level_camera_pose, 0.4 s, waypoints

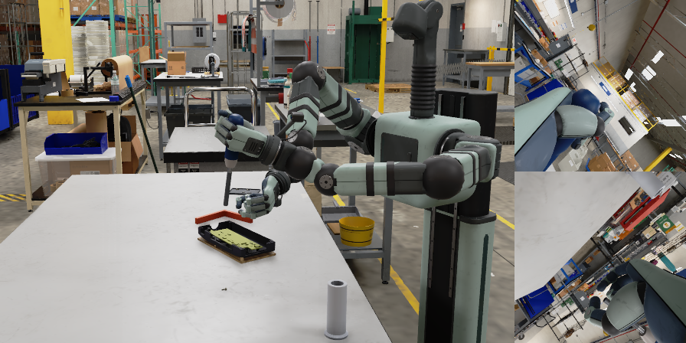R -50 387 1351, -95 16 -25, 29 25 -93, 4, tips 14 28 90, 15 52 91, 6 37 62, -8 34 55. L -86 168 1291, -73 -43 53, 54 11 84, 0, tips 30 -53 87, 16 -30 65, 5 -27 63, -7 -23 60. Base. Camera 589, 0 22 98, 100 1 0
R487597588405516475529525407004t500500500i500500500m500500500r500500500 L479542573427457553554511584000t500500500i500500500m500500500r500500500 B500500500

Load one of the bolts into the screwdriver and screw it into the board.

R488597587405516475529525408004 L479542572427457553554511584000t497490494i500493477m501491478r499487480 B550601539
